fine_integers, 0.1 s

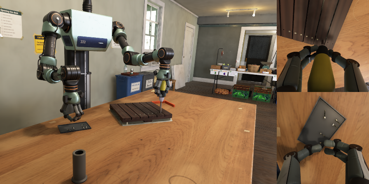R 464 -321 811, 0 0 -100, 92 40 -1, 5, tips 0 -11 129, 12 10 130, -12 10 130. L 627 162 920, 0 -1 -100, 14 99 -1, 23, tips 0 21 145, 12 -20 146, -12 -20 146. Base. Camera 1333 -724 1168, -70 68 -21, 69 72 5
46405,-32096,81149,-17216,-26261,86,463,0,-1147,12922,1152,1019,13017,-1152,1031,13030,62723,16228,91978,-2181,-31319,140,2345,0,2069,14472,1151,-1978,14584,-1152,-1994,14582,0,0,0

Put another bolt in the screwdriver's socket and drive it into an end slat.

46474,-32077,81085,-17210,-26254,101,524,0,-1168,12881,1151,1045,13033,-1151,1031,13044,62612,16267,91003,-2197,-31290,184,867,0,-38,13598,1152,-376,14044,-1151,-438,14080,-3,12,0
